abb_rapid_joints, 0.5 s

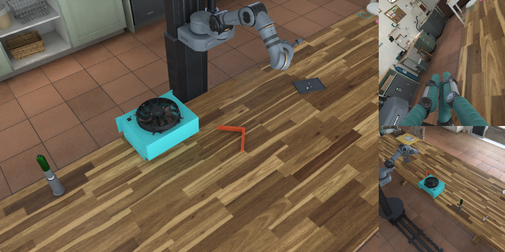R joints 0 5 51 82 1 132 -9, 494 188 212, -54 79 -30, 83 55 -7, 9. Torso joints 662. Base. Camera 1417 -1091 1205, -56 40 -72, 61 79 -4
MoveAbsJ [0.4,5.4,50.9,82.2,1.1,131.5,-8.8], vmax, fine, tool0;
g_MoveTo 8.9;
Set_torso [661.9];
Set_base [0.0,0.0,0.0];

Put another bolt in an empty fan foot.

MoveAbsJ [5.1,0.9,66.5,59.9,-5.9,153.7,7.3], vmax, fine, tool0;
g_MoveTo 6.1;
Set_base [0.0,-0.1,0.0];
